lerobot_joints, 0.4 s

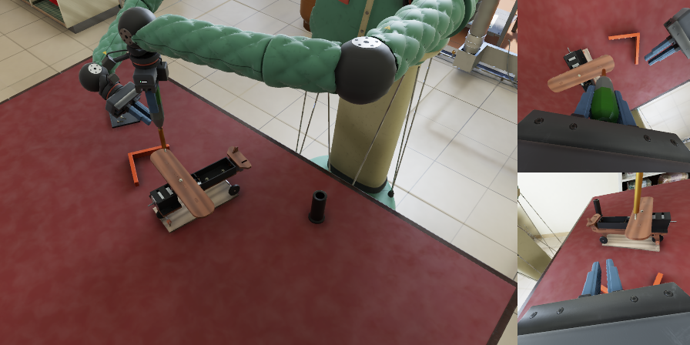R joints 40 64 -53 96 -44 74 -93, 683 -346 144, -19 89 -41, 98 22 3, 12. L joints 99 9 -97 89 -82 85 30, 745 -201 323, 0 1 -100, -76 -65 0, 33. Torso joints 714. Camera 1254 583 1057, -51 -44 -74, -65 76 0
{"right_j1.pos": 40.1, "right_j2.pos": 64.3, "right_j3.pos": -53.3, "right_j4.pos": 96.2, "right_j5.pos": -44.0, "right_j6.pos": 73.5, "right_j7.pos": -92.9, "right_grip.pos": 11, "left_j1.pos": 98.6, "left_j2.pos": 8.5, "left_j3.pos": -96.7, "left_j4.pos": 88.9, "left_j5.pos": -81.9, "left_j6.pos": 84.6, "left_j7.pos": 30.2, "left_grip.pos": 30, "t1.pos": 713.9}

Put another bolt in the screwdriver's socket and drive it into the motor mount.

{"right_j1.pos": 43.0, "right_j2.pos": 69.6, "right_j3.pos": -55.8, "right_j4.pos": 97.3, "right_j5.pos": -59.6, "right_j6.pos": 75.1, "right_j7.pos": -91.3, "right_grip.pos": 11, "left_j1.pos": 96.8, "left_j2.pos": 10.4, "left_j3.pos": -96.3, "left_j4.pos": 83.2, "left_j5.pos": -83.6, "left_j6.pos": 85.4, "left_j7.pos": 0.1, "left_grip.pos": 18, "t1.pos": 713.9}
